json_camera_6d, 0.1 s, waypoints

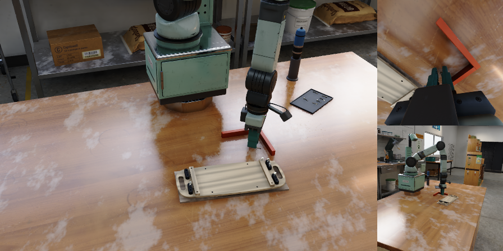R 203 51 1209, 0 80 60, 34 -56 76, 13. Camera 1541, 0 -81 -59
{"arm": {"position": [0.203, 0.051, 1.209], "rotation": [-0.939, -0.208, 0.273, 0.343, -0.559, 0.755], "gripper": 0.013}}

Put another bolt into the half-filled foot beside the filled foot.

{"arm": {"position": [0.203, 0.056, 1.213], "rotation": [-0.934, -0.216, 0.285, 0.357, -0.555, 0.751], "gripper": 0.013}}
